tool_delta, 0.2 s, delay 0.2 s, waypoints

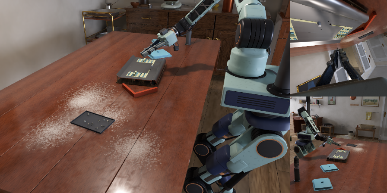R -2 422 1221, -80 44 -41, 44 -4 -90, 6. Base. Camera 554, 0 49 87, 100 0 0

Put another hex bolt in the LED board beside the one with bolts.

R549464439524483505494 B500500500
